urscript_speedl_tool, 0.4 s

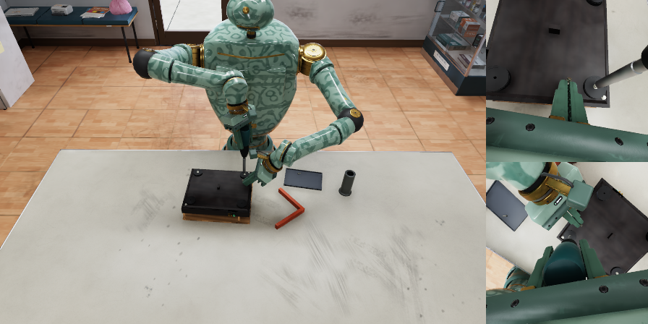R 7 759 924, 18 97 -17, -69 0 -72, 37. L 14 908 880, -63 76 12, 19 0 98, 2. Base. Camera 991, 0 68 74, 100 0 0

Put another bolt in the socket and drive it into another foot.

speedl(in_tool([0.025, -0.004, -0.067, 0.00, 0.00, 0.00]), a=5) # right
rq_move(191) # right
speedl(in_tool([0.039, 0.000, -0.048, 0.00, 0.01, 0.00]), a=5) # left
rq_move(255) # left
set_base([0.000, 0.000, 0.000])
